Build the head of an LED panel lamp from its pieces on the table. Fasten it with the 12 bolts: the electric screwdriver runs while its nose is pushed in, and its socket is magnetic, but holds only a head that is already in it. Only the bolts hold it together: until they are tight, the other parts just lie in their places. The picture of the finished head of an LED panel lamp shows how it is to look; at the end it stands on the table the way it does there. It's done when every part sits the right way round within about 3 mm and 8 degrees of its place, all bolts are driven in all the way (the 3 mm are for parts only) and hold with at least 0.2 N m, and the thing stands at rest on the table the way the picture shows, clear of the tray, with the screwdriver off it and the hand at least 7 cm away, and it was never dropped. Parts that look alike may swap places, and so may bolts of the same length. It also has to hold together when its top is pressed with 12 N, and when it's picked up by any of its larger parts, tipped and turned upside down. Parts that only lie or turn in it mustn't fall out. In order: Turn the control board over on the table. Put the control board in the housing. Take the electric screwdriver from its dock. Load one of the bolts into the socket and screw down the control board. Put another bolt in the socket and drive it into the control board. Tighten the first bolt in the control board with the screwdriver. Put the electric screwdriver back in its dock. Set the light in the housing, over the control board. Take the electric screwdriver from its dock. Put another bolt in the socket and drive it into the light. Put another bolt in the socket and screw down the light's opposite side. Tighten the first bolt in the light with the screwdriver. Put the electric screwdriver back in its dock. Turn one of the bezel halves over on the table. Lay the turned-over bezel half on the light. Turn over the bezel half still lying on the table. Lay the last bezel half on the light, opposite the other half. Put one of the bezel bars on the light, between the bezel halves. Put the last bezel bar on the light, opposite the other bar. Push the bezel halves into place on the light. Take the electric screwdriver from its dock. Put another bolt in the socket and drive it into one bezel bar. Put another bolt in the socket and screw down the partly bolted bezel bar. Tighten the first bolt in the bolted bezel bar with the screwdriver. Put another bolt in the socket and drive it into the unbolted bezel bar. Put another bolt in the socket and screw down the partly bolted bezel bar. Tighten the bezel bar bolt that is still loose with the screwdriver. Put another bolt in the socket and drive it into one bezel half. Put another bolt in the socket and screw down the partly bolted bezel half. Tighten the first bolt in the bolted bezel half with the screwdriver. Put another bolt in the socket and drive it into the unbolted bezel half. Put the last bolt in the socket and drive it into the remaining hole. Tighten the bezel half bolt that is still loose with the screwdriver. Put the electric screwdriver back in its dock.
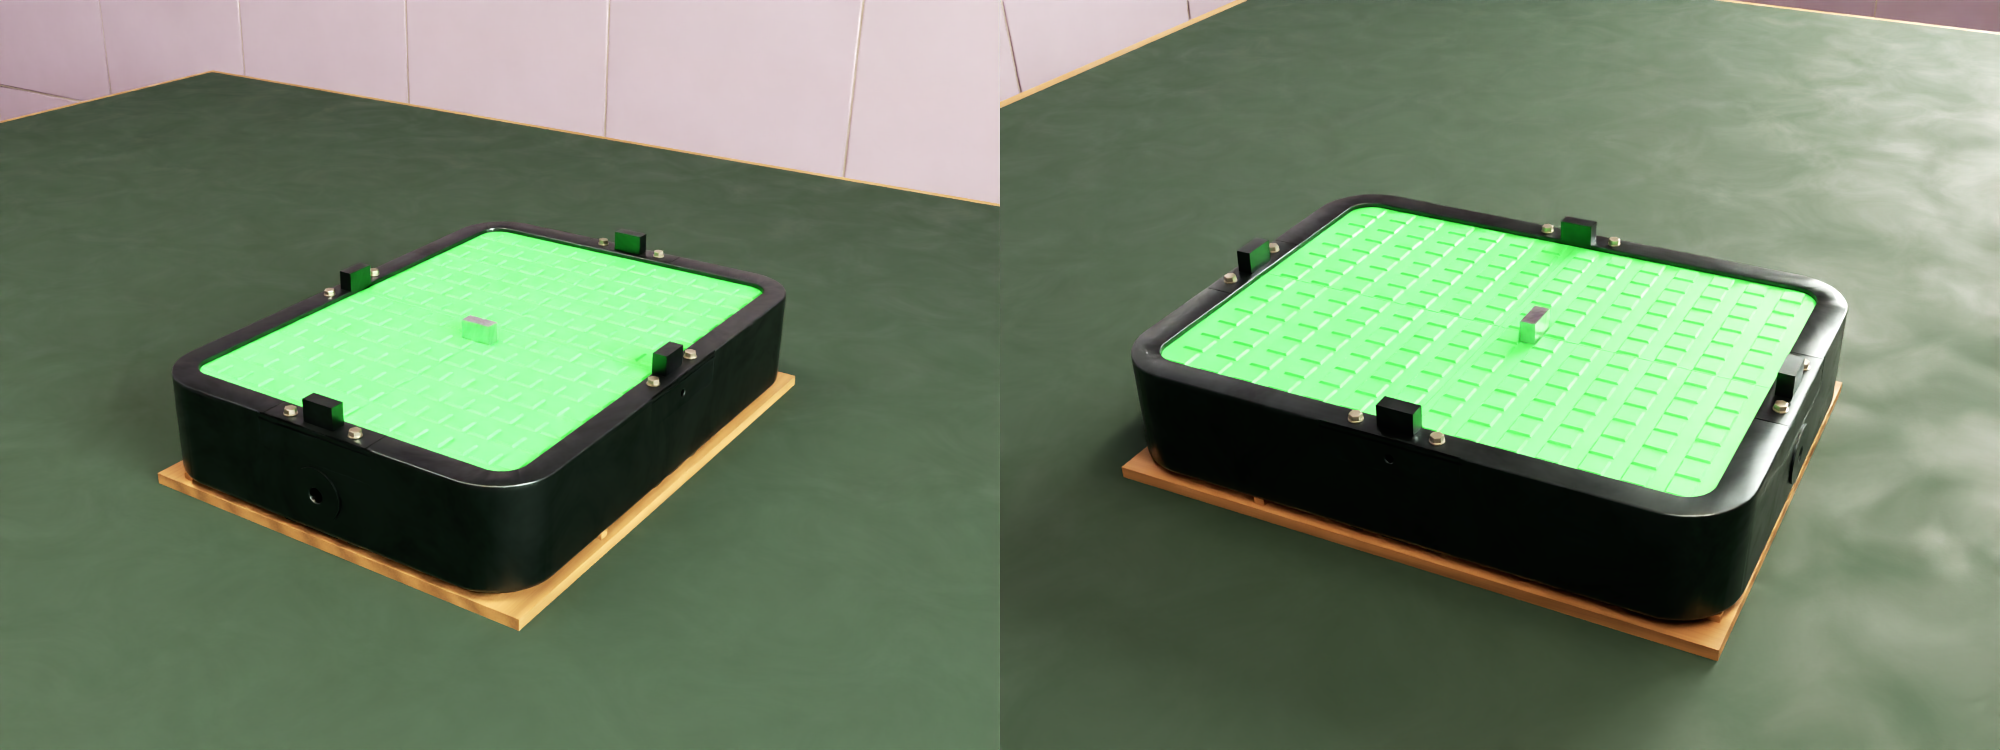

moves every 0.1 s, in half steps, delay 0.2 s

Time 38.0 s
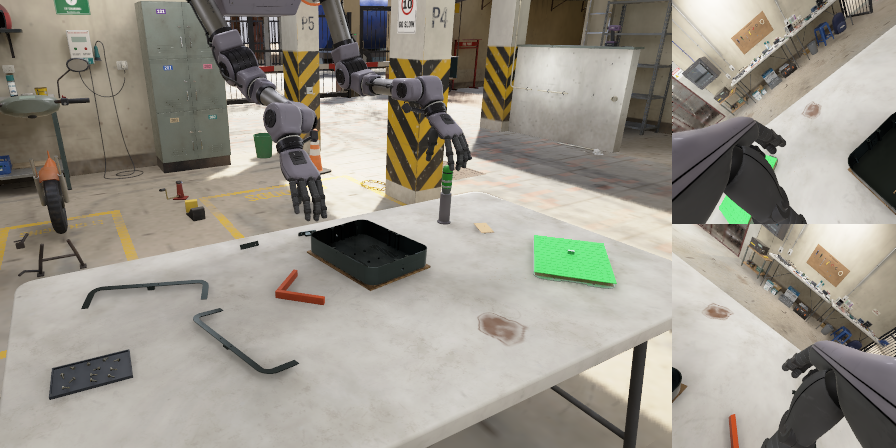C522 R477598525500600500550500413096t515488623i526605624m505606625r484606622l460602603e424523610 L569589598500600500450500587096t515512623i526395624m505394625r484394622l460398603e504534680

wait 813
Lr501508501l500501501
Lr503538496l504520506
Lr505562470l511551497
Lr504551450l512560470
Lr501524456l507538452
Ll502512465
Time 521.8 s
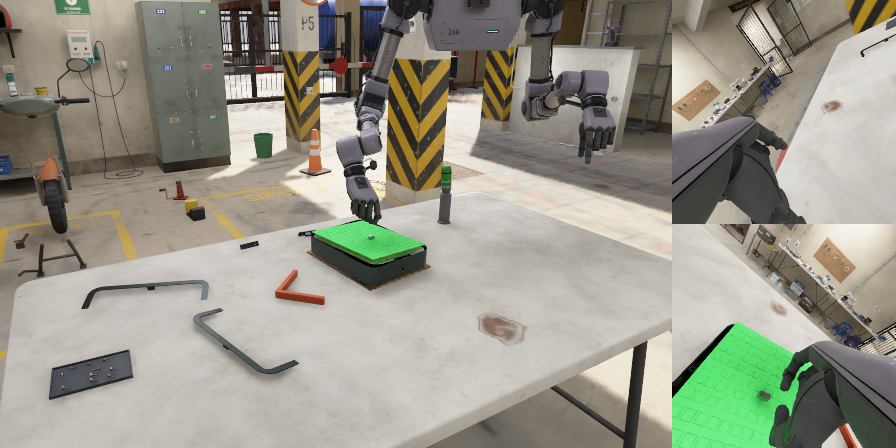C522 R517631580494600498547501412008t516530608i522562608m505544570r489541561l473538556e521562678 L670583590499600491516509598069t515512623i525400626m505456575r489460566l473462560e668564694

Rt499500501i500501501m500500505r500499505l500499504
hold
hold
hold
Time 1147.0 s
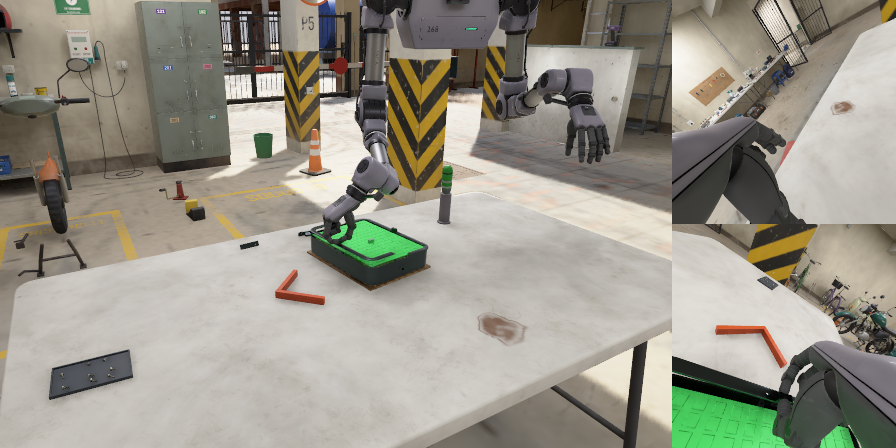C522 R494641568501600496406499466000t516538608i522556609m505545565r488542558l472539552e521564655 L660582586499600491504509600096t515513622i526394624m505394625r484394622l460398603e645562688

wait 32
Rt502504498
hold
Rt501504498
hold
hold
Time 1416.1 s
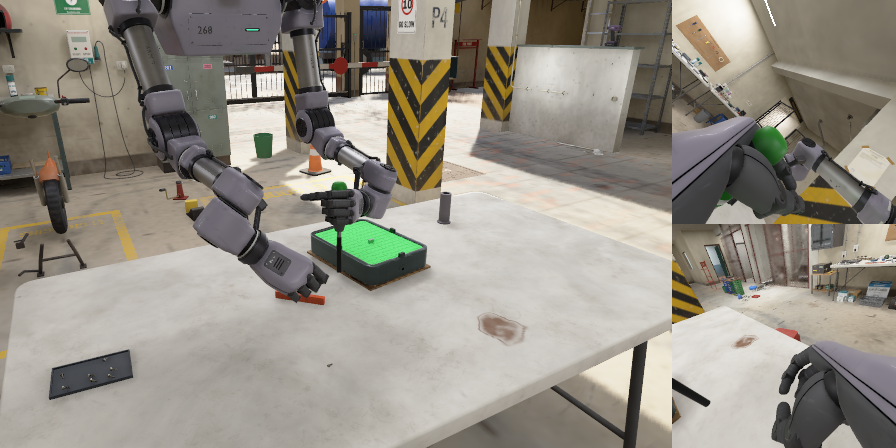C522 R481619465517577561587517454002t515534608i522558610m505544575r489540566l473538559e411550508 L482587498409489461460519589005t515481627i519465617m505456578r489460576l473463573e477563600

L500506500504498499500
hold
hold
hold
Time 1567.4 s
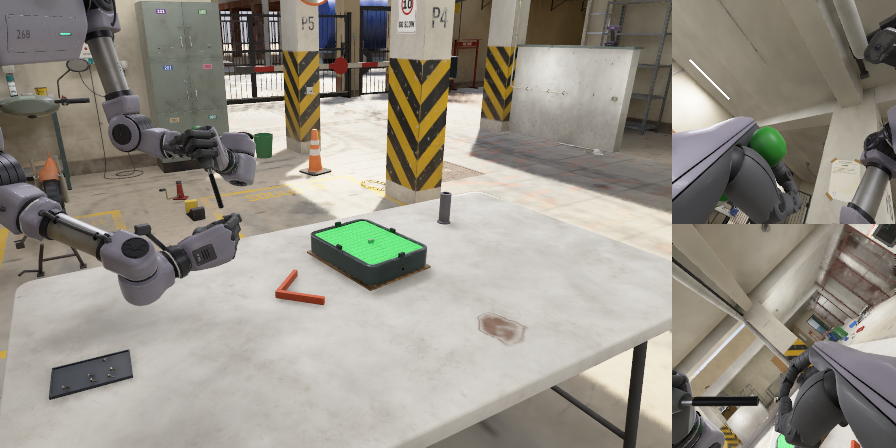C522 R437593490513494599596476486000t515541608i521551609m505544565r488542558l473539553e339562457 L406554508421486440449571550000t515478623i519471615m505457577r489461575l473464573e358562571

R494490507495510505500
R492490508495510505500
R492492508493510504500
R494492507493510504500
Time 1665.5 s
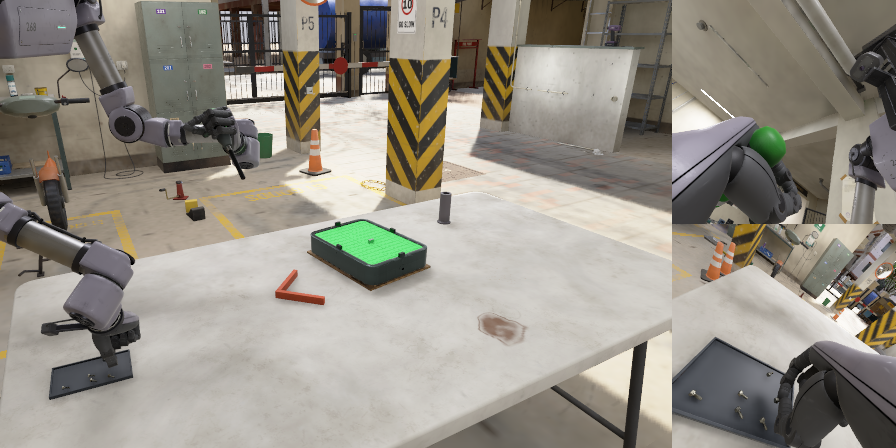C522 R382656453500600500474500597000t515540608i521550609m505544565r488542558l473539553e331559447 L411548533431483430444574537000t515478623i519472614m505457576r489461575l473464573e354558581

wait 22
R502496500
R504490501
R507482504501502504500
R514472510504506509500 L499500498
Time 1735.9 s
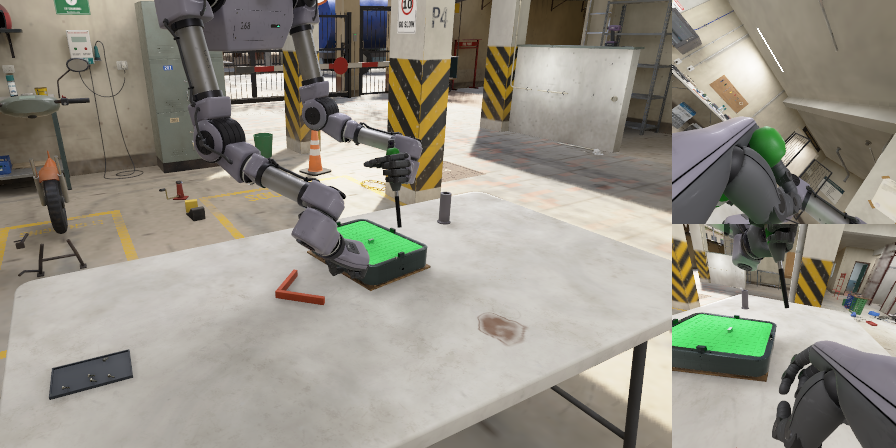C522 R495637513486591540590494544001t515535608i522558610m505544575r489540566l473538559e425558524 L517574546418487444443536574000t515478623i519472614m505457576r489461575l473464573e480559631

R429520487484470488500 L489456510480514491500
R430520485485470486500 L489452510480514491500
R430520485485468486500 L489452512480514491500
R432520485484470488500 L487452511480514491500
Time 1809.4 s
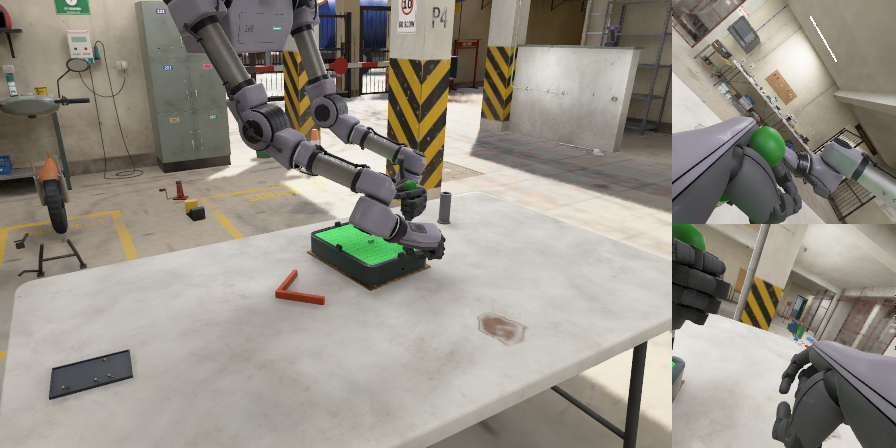C522 R550629519528591531594467511001t515535609i522559610m505544574r489540566l473538560e452552531 L532601545434500425425501566000t515478623i519472614m505457576r489461575l473464573e487558631

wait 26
R500502500 L500502500
R500506500e500506500 L500504500e500506500
R500508500 L500506500
hold
hold
hold
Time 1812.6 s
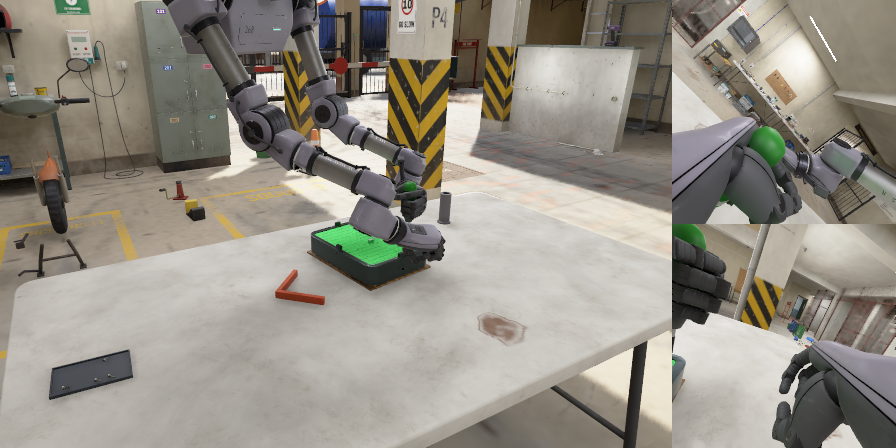C522 R549630519528591531594467511001t515535609i522559610m505544574r489540566l473538560e453552531 L532602545434500425425502566000t515478623i519472614m505457576r489461575l473464573e487558630

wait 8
Re498506501 Le498506500
Re498506501 L502502500e498506500
hold
hold
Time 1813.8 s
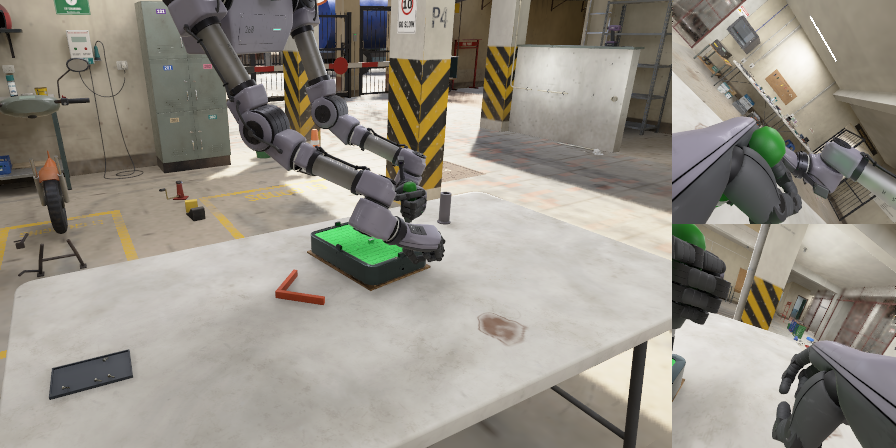C522 R550630519528591531594467511001t515535609i522559610m505544574r489540566l473538560e453553531 L532602545434500425425502566000t515478623i519472614m505457576r489461575l474464573e487559630

hold
R500502500
hold
Li499515486
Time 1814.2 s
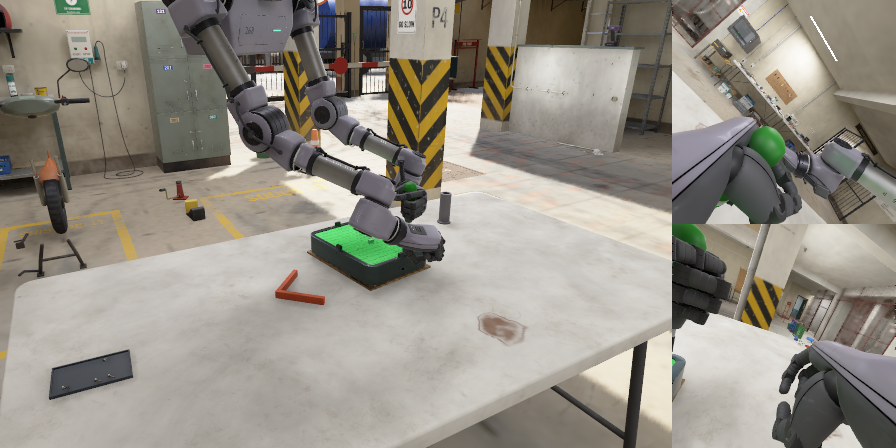C522 R550630519528591531594467511001t515535609i522559610m505544574r489540566l473538560e453553531 L532602545434500425425501566000t515478623i519472614m505457576r489461575l473464573e487559631

hold
hold
hold
hold
Li499515487
hold
hold
Li499515487
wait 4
L500504500
R502504500e500508502 L500508500e502506500
R502508500 L500510502
R500506500
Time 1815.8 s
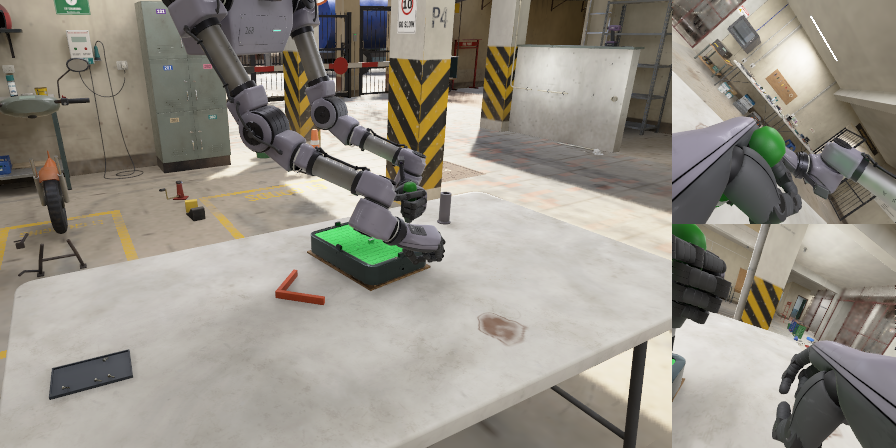C522 R550630519528591531594467511001t515535609i522559610m505544574r489540566l473538560e453553531 L532602545434501425425501566000t515478623i519472615m505457576r489461575l474464573e487559630

L500504502
hold
hold
hold
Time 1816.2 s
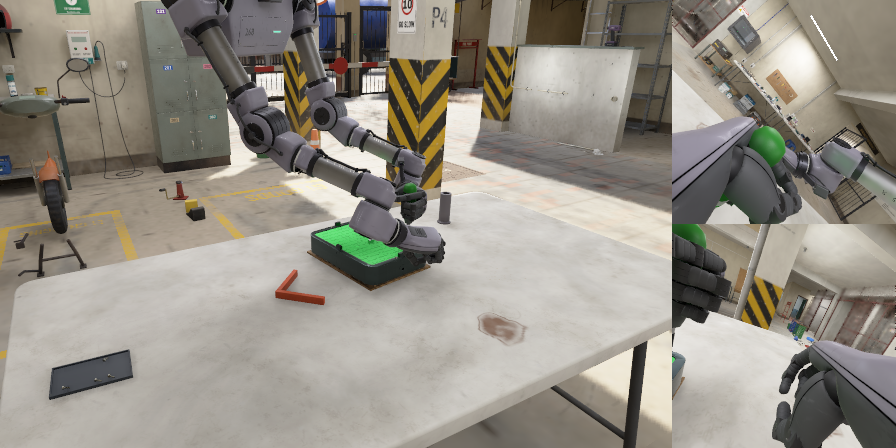C522 R550631519529591531594467511001t515535609i522559610m505544574r489540566l473538560e453554531 L532603545434501425425501566000t515478623i519472615m505457576r489461575l474464573e486560630

hold
hold
hold
hold
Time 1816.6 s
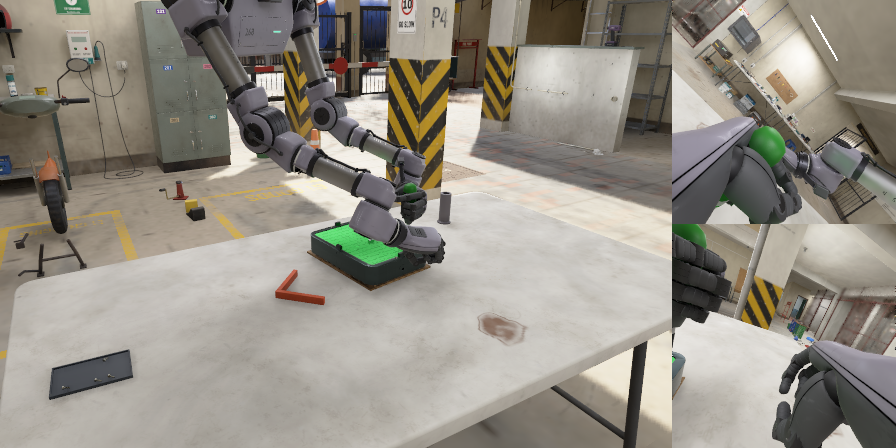C522 R550631519529591531594467511001t515535609i522559610m505544574r489540566l473538560e453554531 L532603545434501425425501566000t515478623i519472614m505457576r489461575l474464573e486560630

hold
hold
hold
hold
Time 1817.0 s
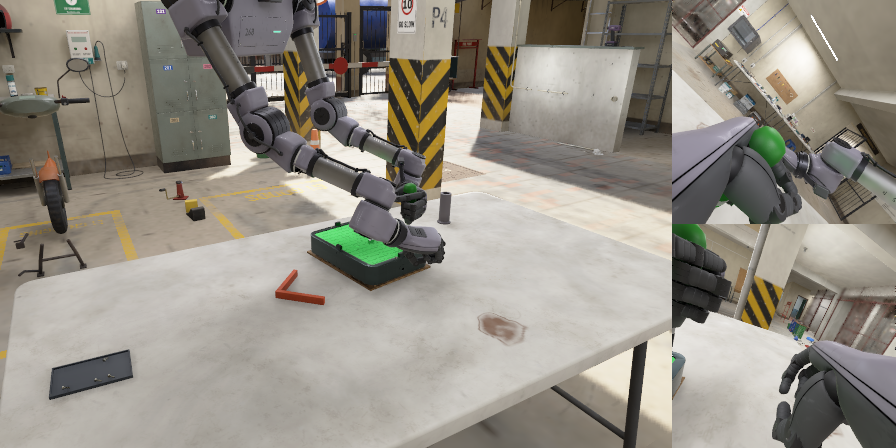C522 R550631519529591531594467511001t515535609i522559610m505544574r489540566l473538560e453554531 L532603545434501425425501566000t515478623i519472614m505457576r489461575l474464573e486560630

hold
hold
hold
hold
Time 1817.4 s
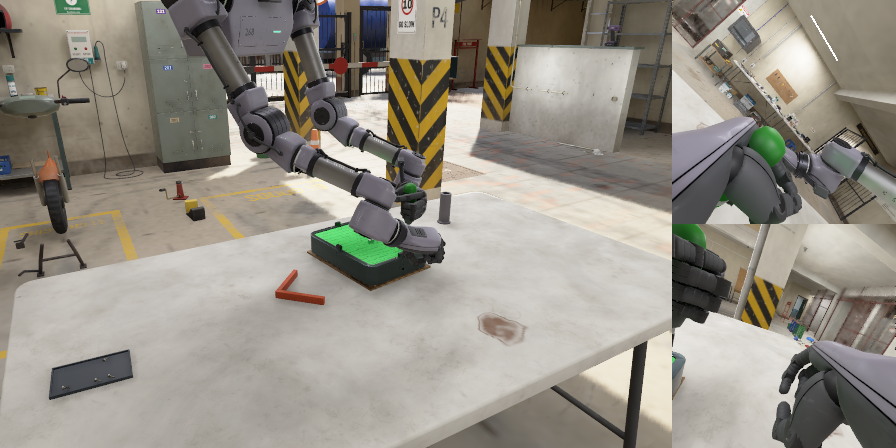C522 R550631519528591531594467511001t515535609i522559610m505544574r489540566l473538560e453554531 L532603545434501425425501566000t515478623i519472614m505457576r489461575l474464573e486560630

hold
hold
L501504502
L501506502
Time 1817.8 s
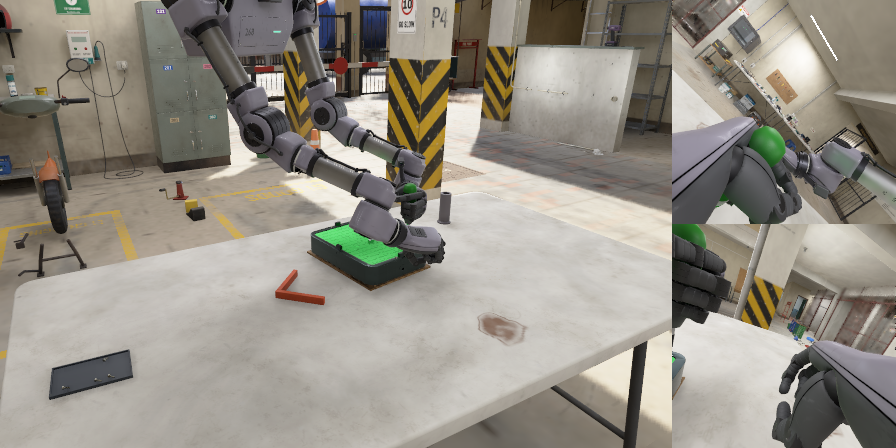C522 R550631519528591531594467511001t515535609i522559610m505544574r489540566l473538560e453554531 L532603545434501425425501566000t515478623i519472614m505457576r489461575l474464573e486560630

hold
hold
hold
hold
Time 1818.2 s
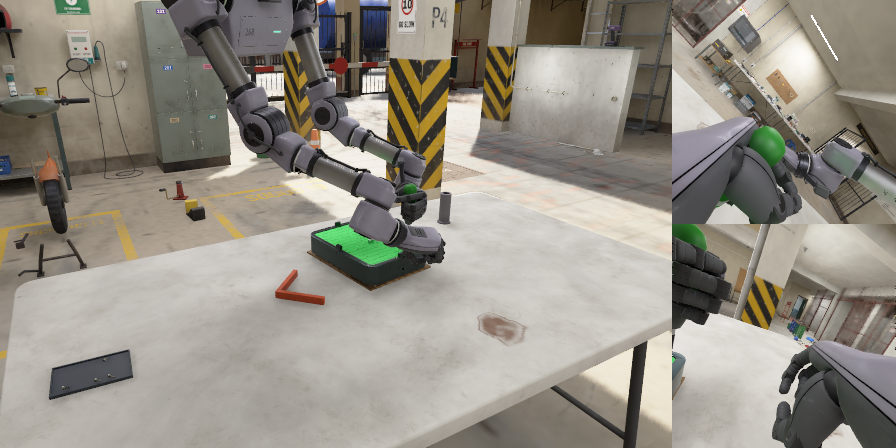C522 R550631519529591531594467511001t515535609i522559610m505544574r489540566l473538560e453554531 L532603545434501425425501566000t515478623i519472614m505457576r489461575l474464573e487560630

hold
hold
L499504504
hold
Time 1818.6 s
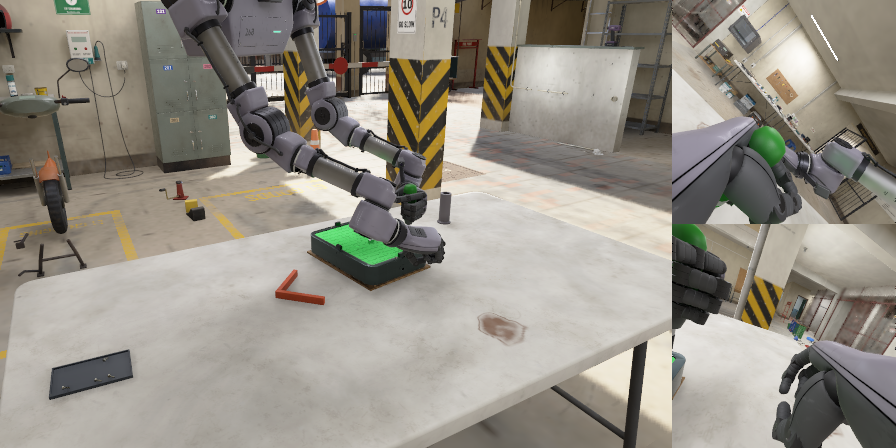C522 R550631519528591531594467511001t515535609i522559610m505544574r489540566l473538560e453554531 L532603545434501425425501566000t515478623i519472614m505457576r489461575l474464573e487560630

hold
L500506502
hold
hold
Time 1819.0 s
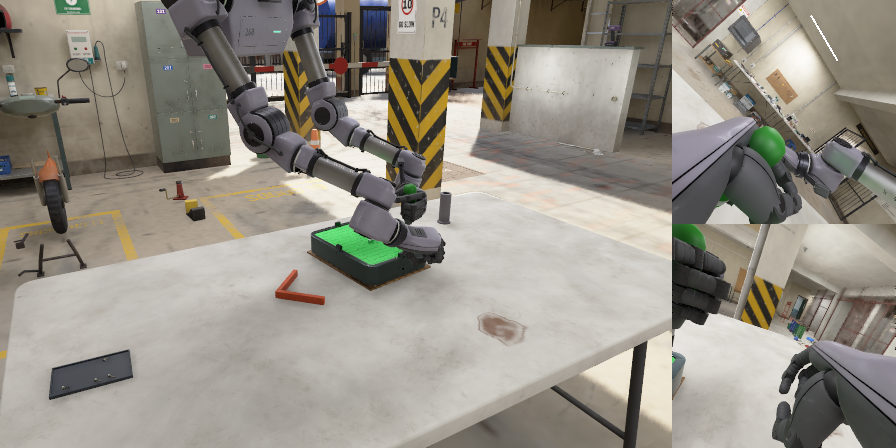C522 R550631519528591531594467511001t515535609i522559610m505544574r489540566l473538560e453554531 L532603545434501425425501566000t515478623i519472614m505457576r489461575l474464573e487560630

hold
hold
hold
hold
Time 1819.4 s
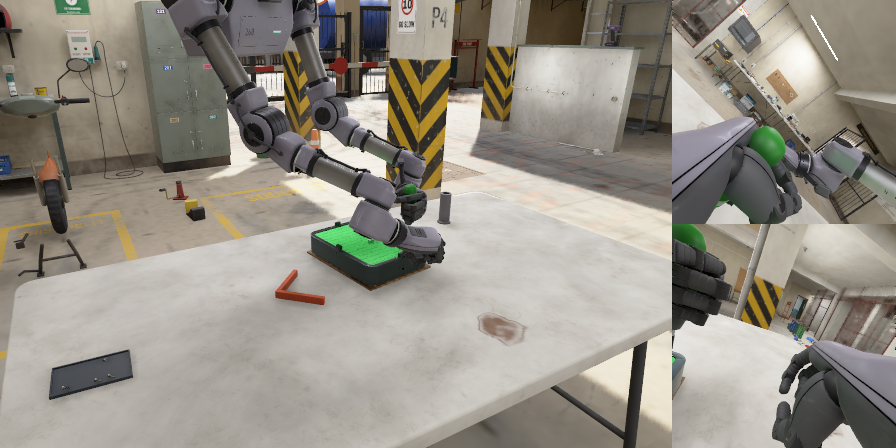C522 R550631519528591531594467511001t515535609i522559610m505544574r489540566l473538560e453554531 L532604545434501425425501566000t515478623i519472614m505457576r489461575l474464573e487560630

hold
hold
hold
hold
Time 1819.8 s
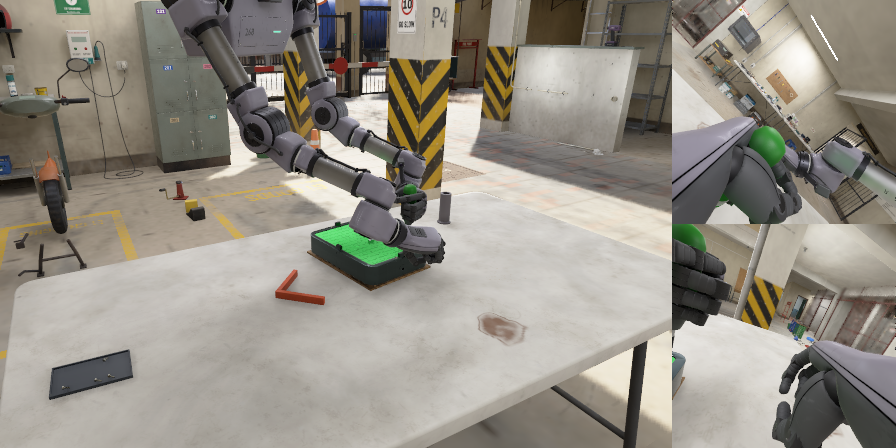C522 R550631519528591531594467511001t515535609i522559610m505544574r489540566l473538560e453554531 L532604545435501424424501565000t515478623i519472614m505457576r489461575l473464573e487560630

hold
L500506502
hold
hold
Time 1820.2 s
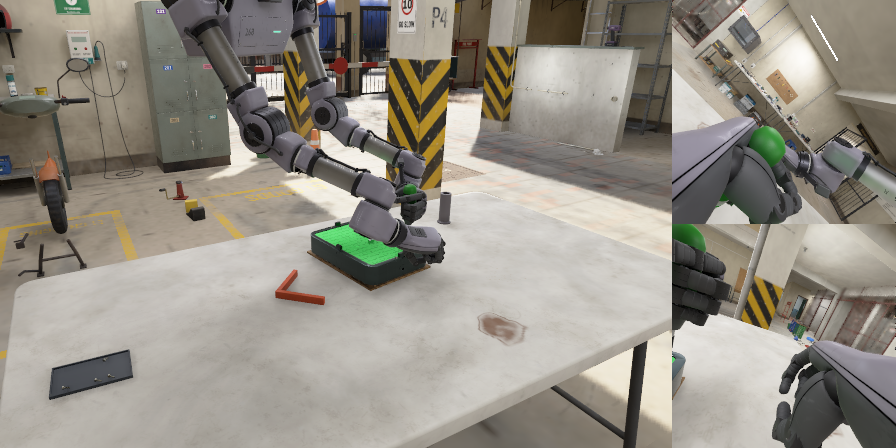C522 R550631519528591531594467511001t515535609i522559610m505544574r489540566l473538560e453554531 L532604545434501425425501566000t515478623i519472614m505457576r489461575l474464573e487560630

hold
hold
L499504504
hold
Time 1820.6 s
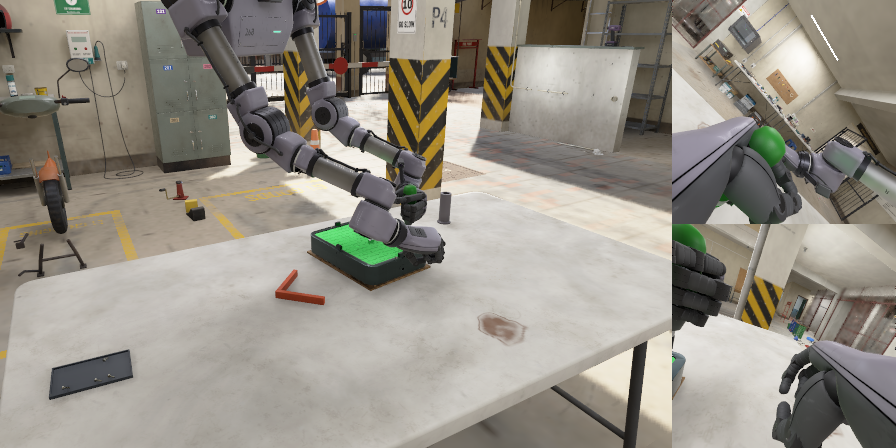C522 R550631519528591531594467511001t515535609i522559610m505544574r489540566l473538560e453554531 L532604545434501425425501566000t515478623i519472614m505457576r489461575l474464573e487560630

hold
hold
Li499515486
hold
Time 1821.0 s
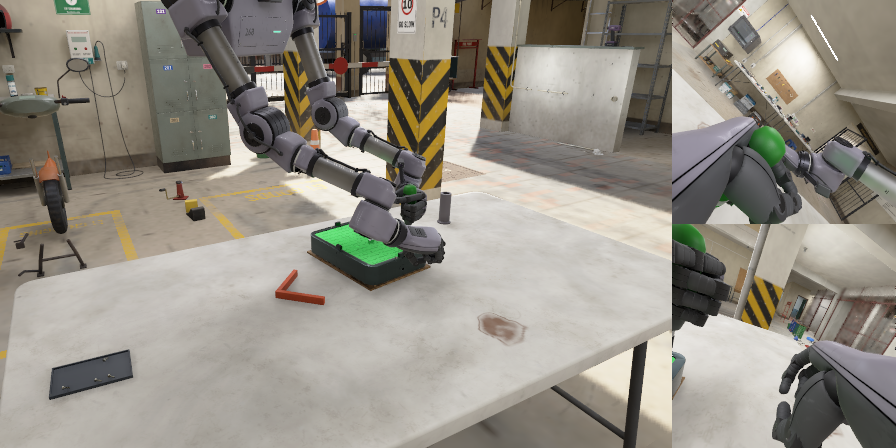C522 R550631519529591531594467511001t515535609i522559610m505544574r489540566l473538560e453554531 L532604545434501425425501566000t515478623i519472614m505457576r489461575l474464573e487560630

R500498502 L501500502
R500486502e497492503 L501490502i499515487e506488499
R500474502e498476501 L499478504e506474499
R502468500e500466500 L500470502e508464500
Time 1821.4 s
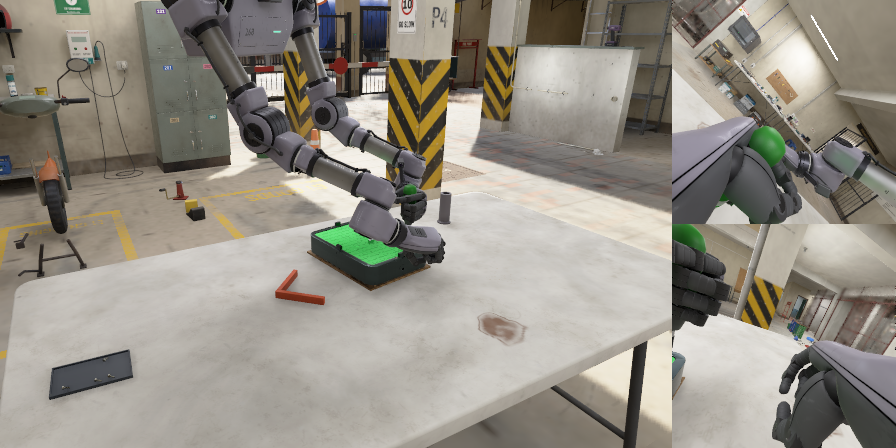C522 R550631519528591531594467511001t515535609i522559610m505544574r489540566l473538560e452553531 L532603545434501425425501566000t515478623i519472614m505457576r489461575l474464573e487559630

R500476500e500474498 L502472500i499515487e502474499
hold
L500498500
hold
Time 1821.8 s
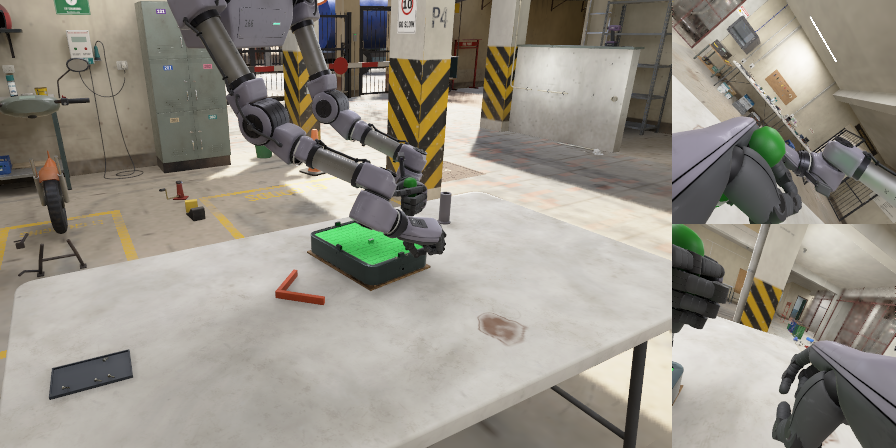C522 R550625519529591531594467511001t515535609i522559610m505544574r489540566l473538560e452548531 L532598545434500425425501566000t515478623i519472615m505457576r489461575l473464573e488554630

hold
hold
hold
hold
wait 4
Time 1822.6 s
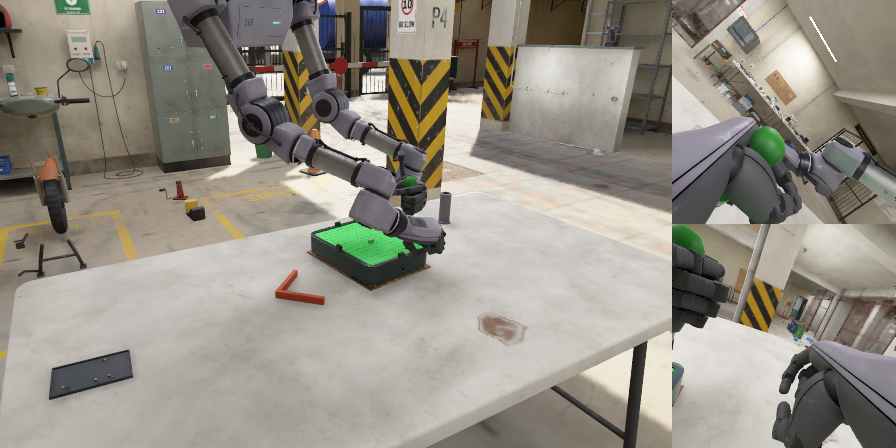C522 R550625519528591531594467511001t515535609i522559610m505544574r489540566l473538560e452548531 L532598545434500425425501566000t515478623i519472614m505457576r489461575l473464573e488554630

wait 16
B498496500
B493487500
B489477500
B488476500
B492484500
hold
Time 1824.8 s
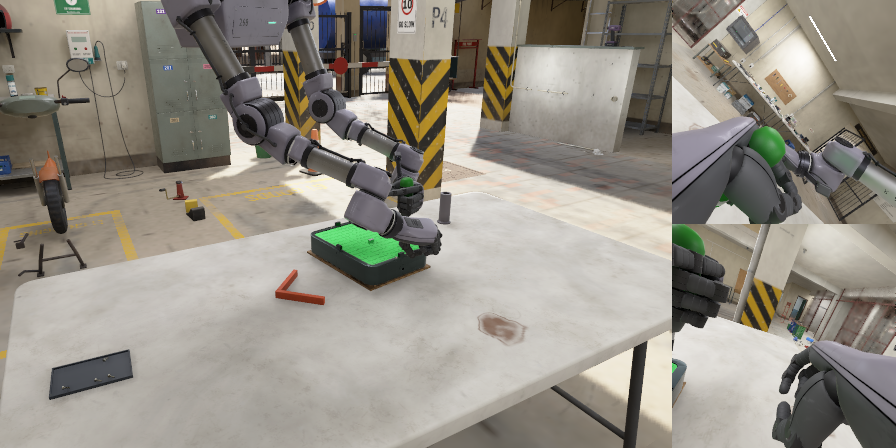C522 R544625515528591531594467511001t515535609i522559610m505544574r489540566l473538560e446548526 L526598541434500425425501566000t515478623i519472614m505457576r489461575l473464573e481554625

hold
hold
hold
hold
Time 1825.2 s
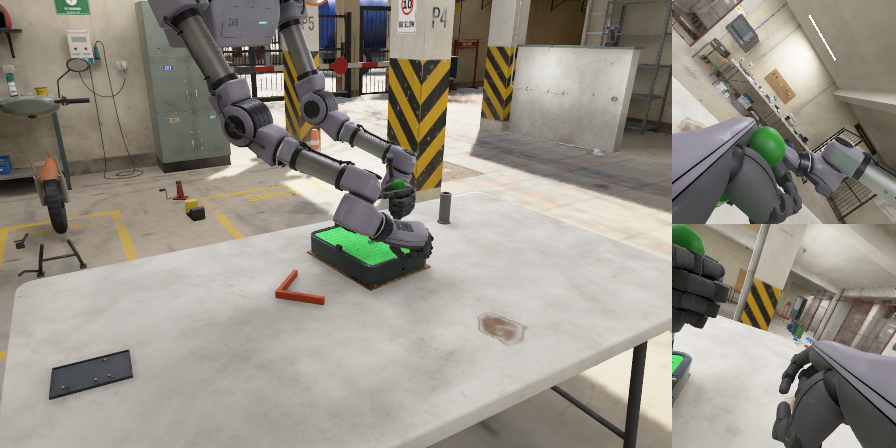C522 R542625513529591531594467511001t515535609i522559610m505544574r489540566l473538560e444548525 L524598539434500425425501566000t515478623i519472614m505457576r489461575l473464573e480554624

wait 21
Li499515486
hold
hold
Li499515487
hold
hold
Li499515487
hold
hold
hold
hold
hold
hold
hold
hold
hold
hold
hold
B500499501
B501498502
hold
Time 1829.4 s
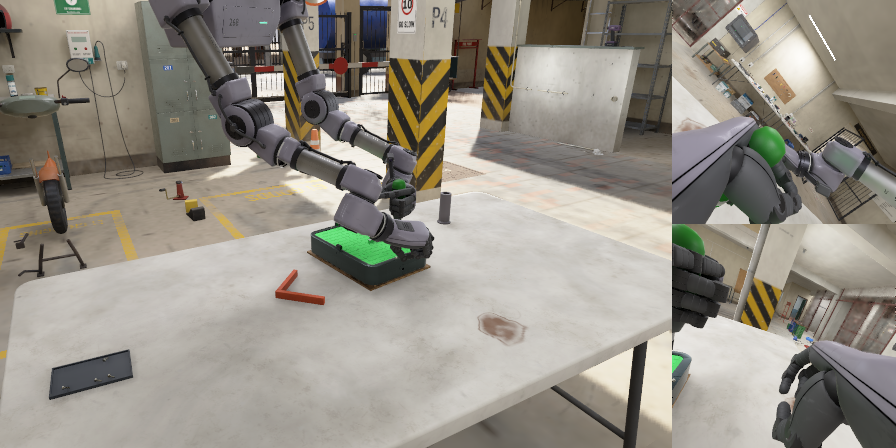C522 R542625513528591531594467511001t515535609i522559610m505544574r489540566l473538560e444548525 L524598539434500425425501566000t515478623i519472615m505457576r489461575l473464573e480554624

hold
hold
hold
hold
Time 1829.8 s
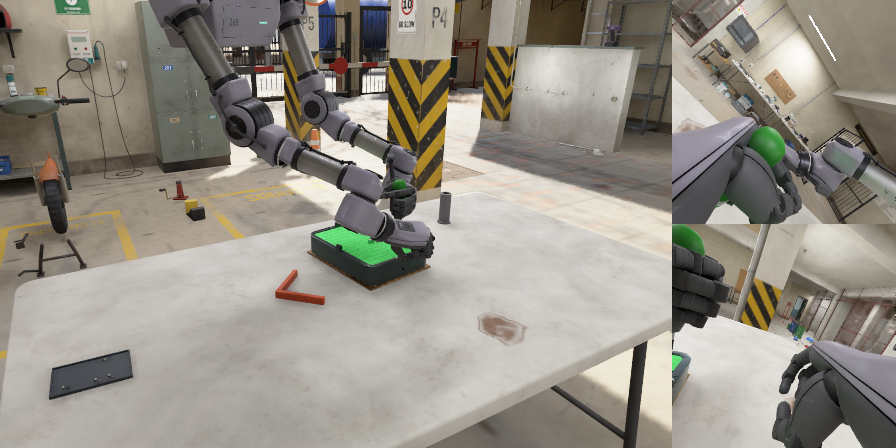C522 R542625513528591532594467511001t515535609i522559610m505544574r489540566l473538560e445548525 L524598539434500425425501566000t515478623i519472614m505457576r489461575l473464573e480554624

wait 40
Li499515486
hold
B500499500
Li499515487
hold
hold
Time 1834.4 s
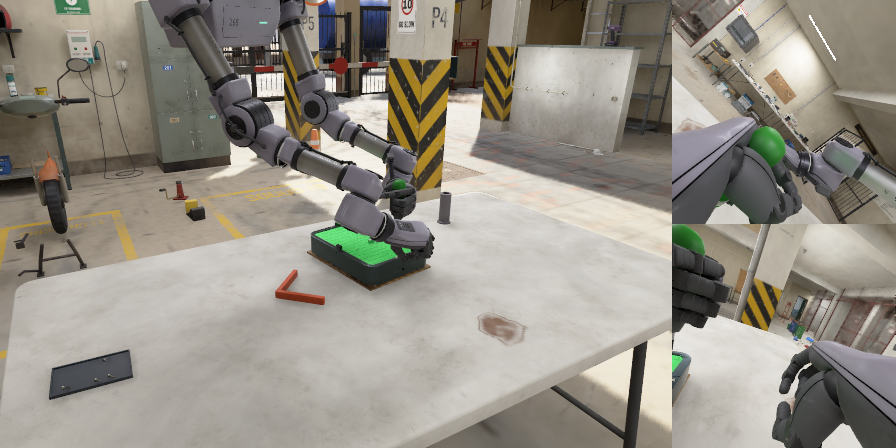C522 R542625513528591531594467511001t515535609i522559610m505544574r489540566l473538560e445548524 L524598539434500425425501566000t515478623i519472614m505457576r489461575l473464573e480554624

Li499515487
hold
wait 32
R500502500 L500502500
R500510500e500510500 L500510500e500510500
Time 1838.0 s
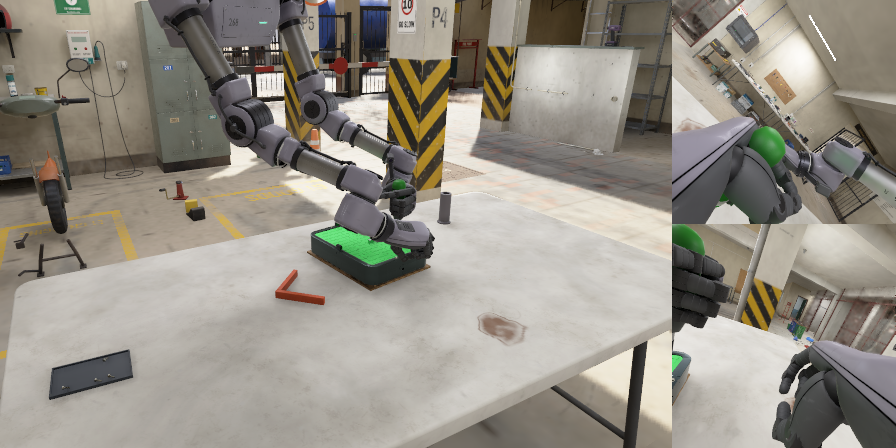C522 R542625513528591532594467511001t515535609i522559610m505544574r489540566l473538560e445548524 L524598539434500425425501566000t515478623i519472614m505457576r489461575l473464573e480554624

R500520500e500522500 L500518500e500522500
R500520500e500524502 L500518500e498524501
hold
hold
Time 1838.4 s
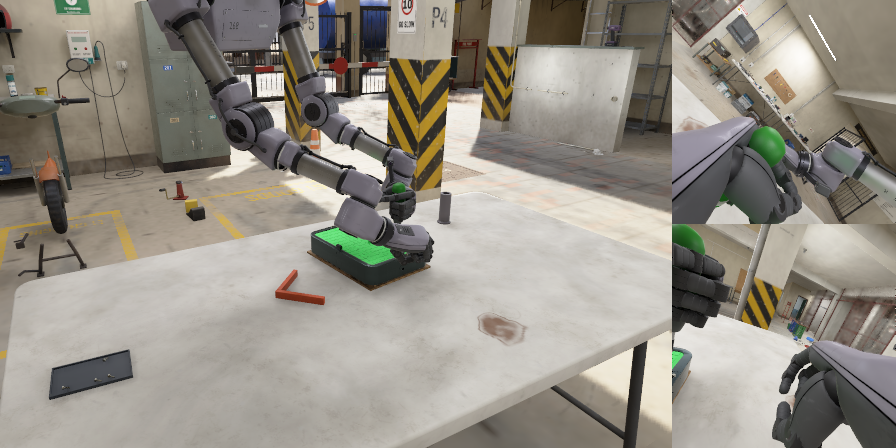C522 R542629513528591531594467511001t515535609i522559610m505544574r489540566l473538560e445551524 L524602539434500425425501566000t515478623i519472614m505457576r489461575l473464573e480557624

hold
hold
hold
L502500500
hold
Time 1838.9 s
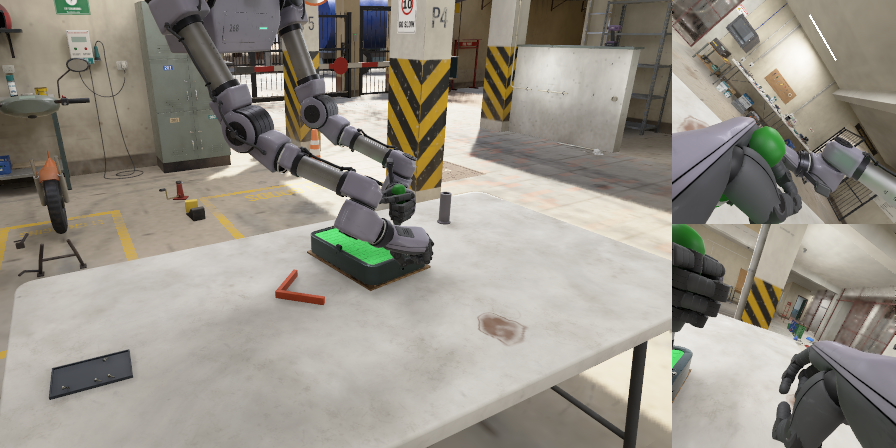C522 R542629513528591532594467511001t515535609i522559610m505544574r489540566l473538560e445552524 L524602539434500425425501566000t515478623i519472614m505457576r489461575l473464573e480557624

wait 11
L500504498
L500508498
L500508500
L500508500
L500506502
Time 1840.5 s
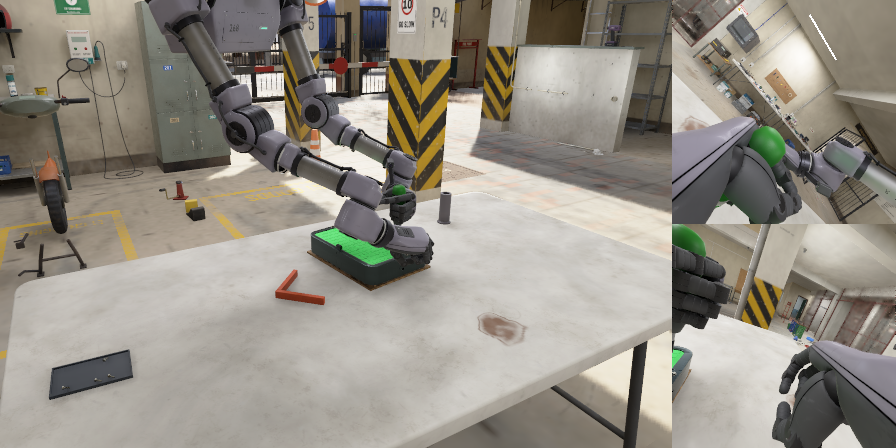C522 R542629513528591531594467511001t515535609i522559610m505544574r489540566l473538560e445552524 L524602539434501425425501566000t515478623i519472614m505457576r489461575l474464573e480557623

Li499515486
Li499515487
L500504502
hold
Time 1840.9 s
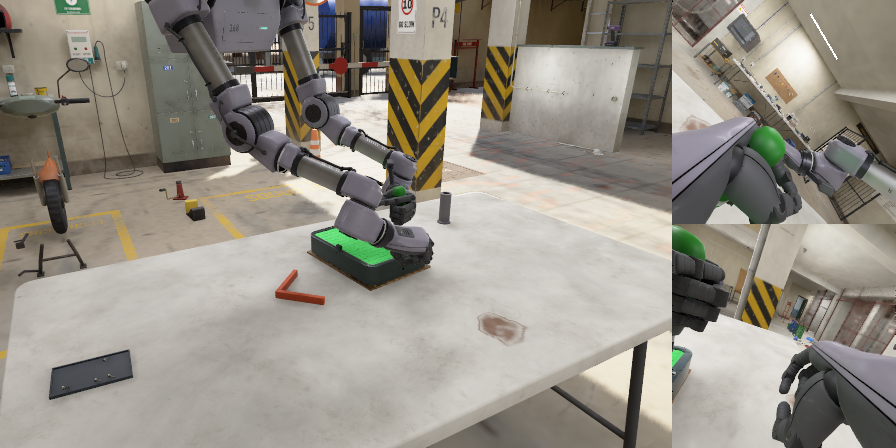C522 R542629513528591531594467511001t515535609i522559610m505544574r489540566l473538560e445552524 L524603539434501424424501566000t515478623i519472614m505457576r489461575l474464573e481557623

L500504502
hold
hold
L500504502
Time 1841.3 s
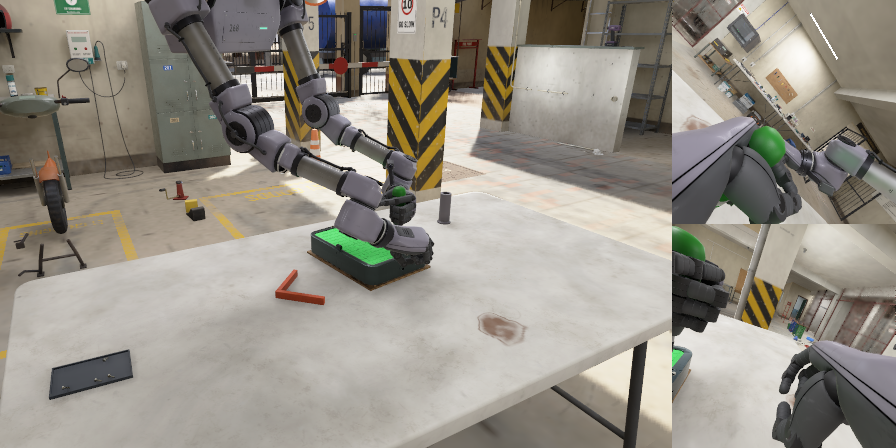C522 R542629513528591531594467511001t515535609i522559610m505544574r489540566l473538560e445552524 L524603539435501424424501565000t515478623i519472615m505457576r489461575l474464573e481557623

hold
hold
hold
hold
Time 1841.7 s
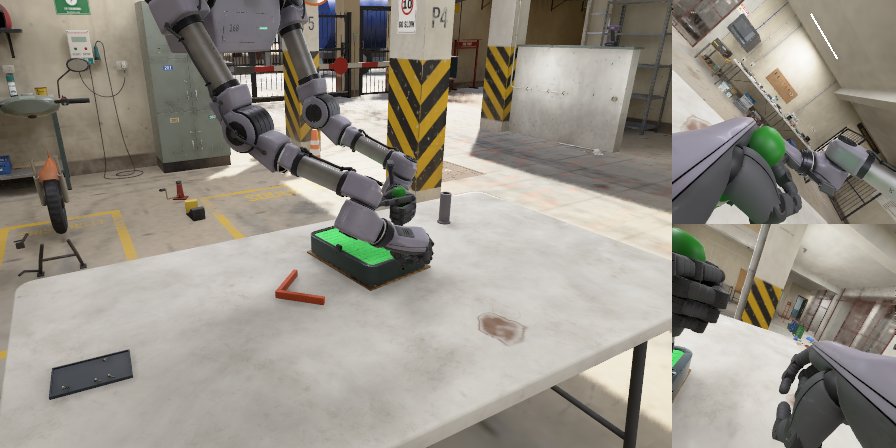C522 R542629513528591531594467511001t515535609i522559610m505544574r489540566l473538560e445552524 L524603539435501424424501565000t515478623i519472615m505457576r489461575l474464573e481557623

L500506502
hold
hold
L497502503
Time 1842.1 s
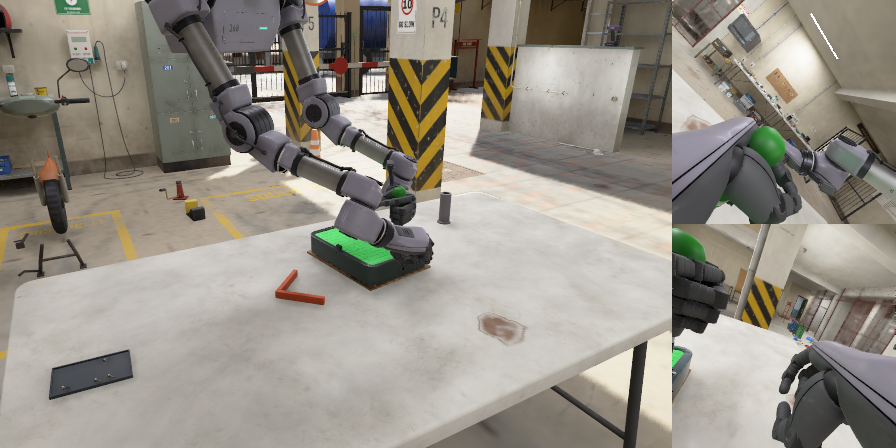C522 R542629513528591531594467511001t515535609i522559610m505544574r489540566l473538560e445552524 L524604538435501424424501565000t515478623i519472615m505457576r489461575l474464573e481556623

hold
L499504504
L500506502
hold
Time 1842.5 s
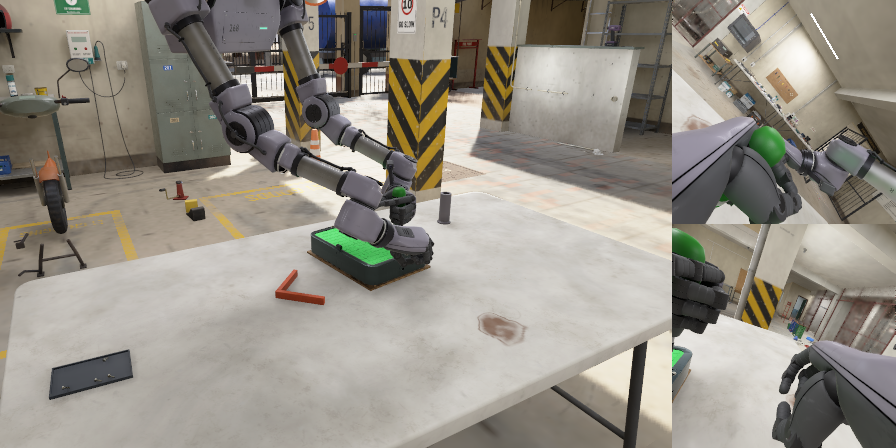C522 R542629513528591532594467511001t515535609i522559610m505544574r489540566l473538560e445552524 L524604539435501424424501565000t515478623i519472614m505457576r489461575l474464573e481557623

hold
hold
hold
hold
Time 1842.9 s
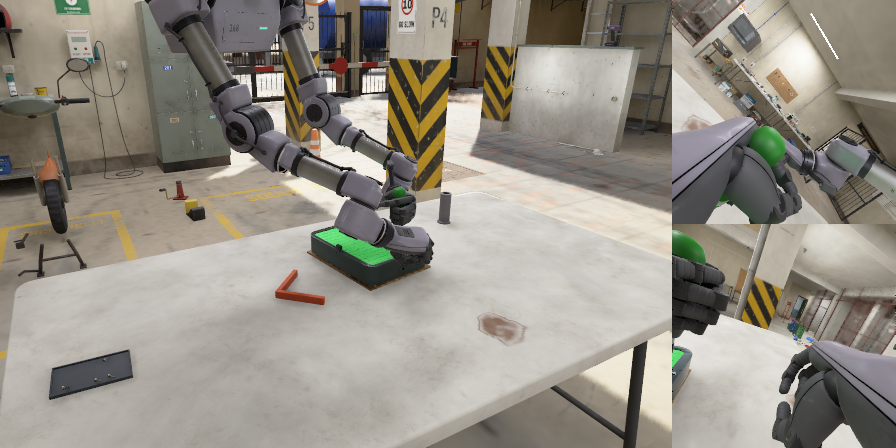C522 R542629513528591532594467511001t515535609i522559610m505544574r489540566l473538560e445552524 L524604538435501424424501565000t515478623i519472614m505457576r489461575l473464573e481557623

hold
hold
hold
hold
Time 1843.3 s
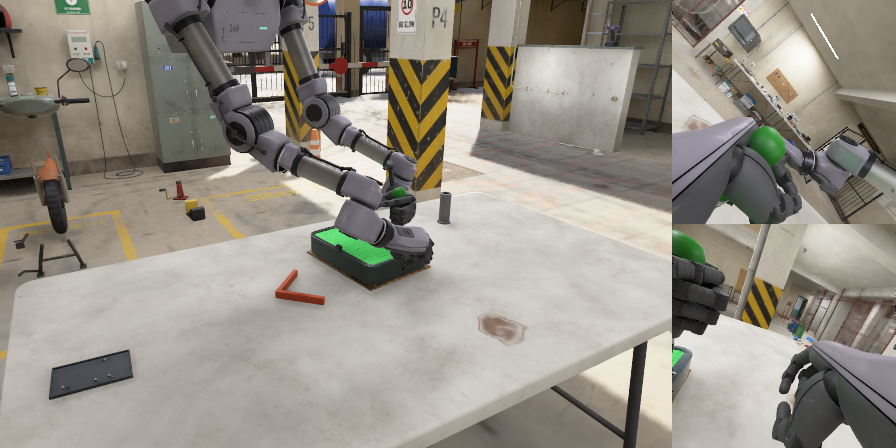C522 R542629513528591531594467511001t515535609i522559610m505544574r489540566l473538560e445552524 L524604538435501424424501565000t515478623i519472614m505457576r489461575l474464573e481557623

hold
hold
hold
hold
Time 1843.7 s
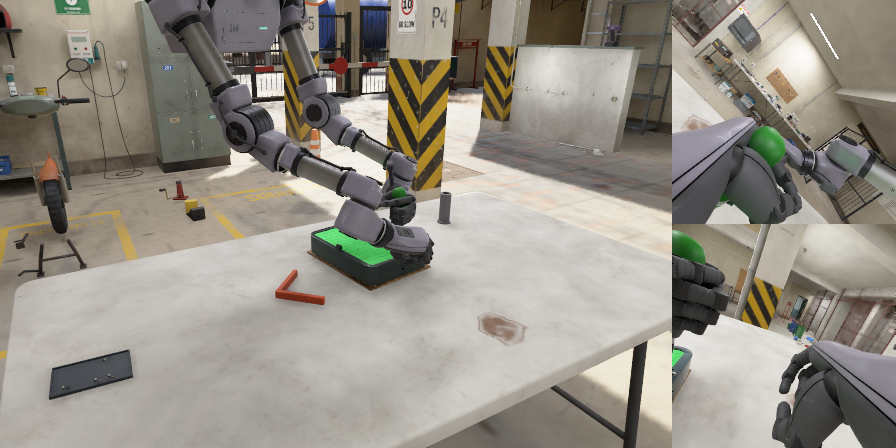C522 R542629513528591531594467511001t515535609i522559610m505544574r489540566l473538560e445552524 L524604538435501424424501565000t515478623i519472614m505457576r489461575l474464573e481557623

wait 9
R500492500e500494500 L499496504e511490498
R500478500e500480500 L499482504e511476498
R500470500e500468500 L500472502e511466498
R502474500e502470499 L502470500e509468498
R500486500 L500484500
